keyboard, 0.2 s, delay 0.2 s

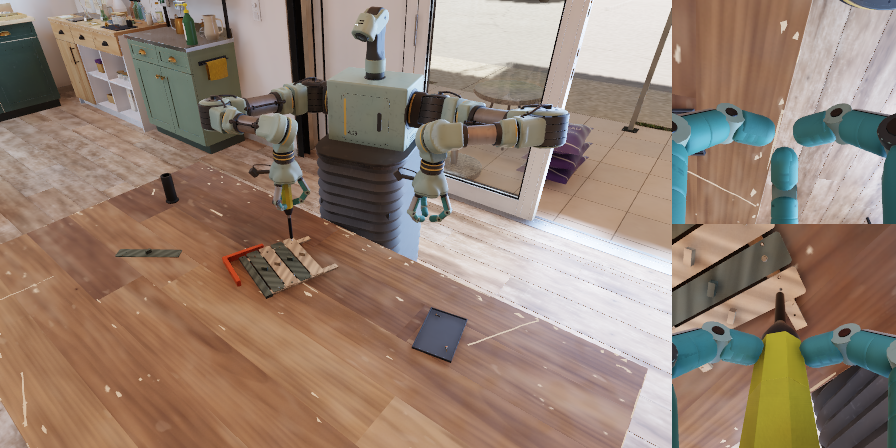R -160 690 1131, -1 100 2, 43 -1 90, 25, tips 0 -23 133, 17 10 132, -16 9 131. L 229 671 1007, -1 100 0, -3 0 100, 15, tips 0 15 132, 13 -8 133, -14 -8 133. Base. Camera 844, -1 56 83, 100 3 0

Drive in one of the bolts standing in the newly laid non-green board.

R> a1 f4 x15 thumb 0 0 -1
